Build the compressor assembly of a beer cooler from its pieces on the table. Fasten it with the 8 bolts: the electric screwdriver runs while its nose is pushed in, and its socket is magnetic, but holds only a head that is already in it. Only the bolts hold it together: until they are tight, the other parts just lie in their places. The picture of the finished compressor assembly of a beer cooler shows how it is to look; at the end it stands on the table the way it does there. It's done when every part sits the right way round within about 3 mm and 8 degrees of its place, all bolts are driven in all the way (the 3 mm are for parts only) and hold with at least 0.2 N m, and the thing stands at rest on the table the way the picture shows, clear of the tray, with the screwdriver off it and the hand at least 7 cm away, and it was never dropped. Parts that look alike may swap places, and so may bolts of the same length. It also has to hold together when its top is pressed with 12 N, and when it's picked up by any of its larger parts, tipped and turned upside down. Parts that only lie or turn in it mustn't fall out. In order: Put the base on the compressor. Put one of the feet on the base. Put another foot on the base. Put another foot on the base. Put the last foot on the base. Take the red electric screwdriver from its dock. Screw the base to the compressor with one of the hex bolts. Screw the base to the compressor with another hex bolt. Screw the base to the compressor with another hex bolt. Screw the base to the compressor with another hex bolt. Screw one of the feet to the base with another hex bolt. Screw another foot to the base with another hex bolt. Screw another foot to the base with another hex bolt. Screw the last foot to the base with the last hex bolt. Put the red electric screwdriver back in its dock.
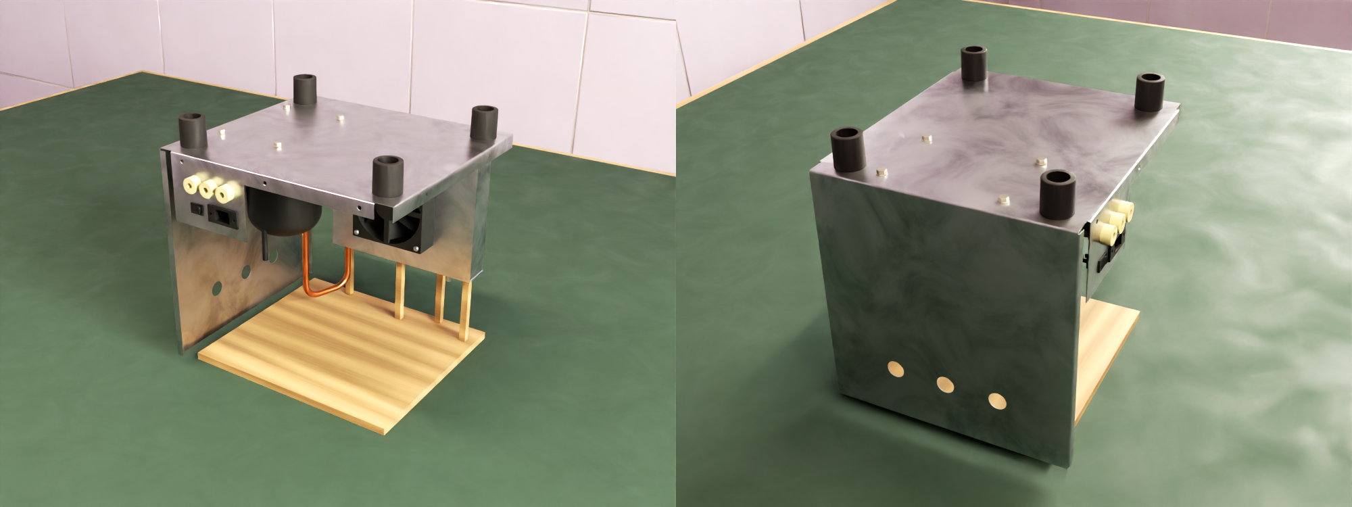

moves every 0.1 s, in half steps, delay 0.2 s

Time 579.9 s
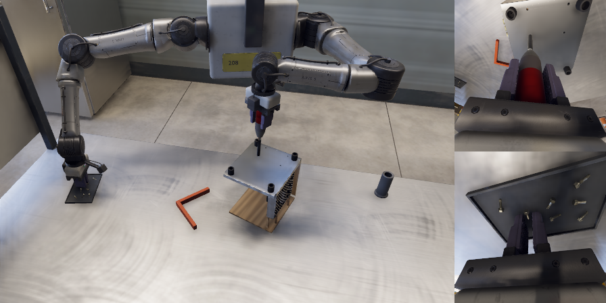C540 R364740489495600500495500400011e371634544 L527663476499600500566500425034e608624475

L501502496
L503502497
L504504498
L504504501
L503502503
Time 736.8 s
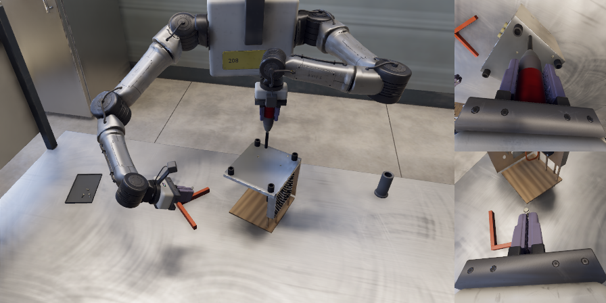C540 R473700437581546536544491411002e407663495 L534665487499600501600501496034e615628478

R554482479515514490500
R528490490508508494500
R508496497503502497500
R500500500
hold
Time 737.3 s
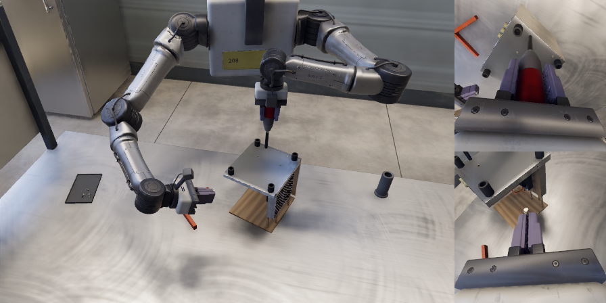C540 R490695430590531530531501405002e416666490 L534665487499600501600501496034e615628478

hold
hold
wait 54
L500502500
L500490500
L499470499
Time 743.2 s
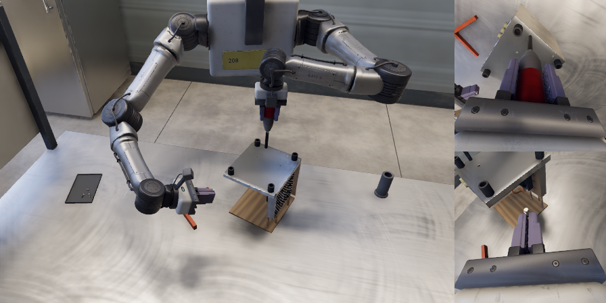C540 R490695430590530530532501405002e416667490 L534665487499600501600501496034e615628478

L498450496
L482446475500494500500
L458462445500484500500
L440478423500478500500
L434486415500476500500
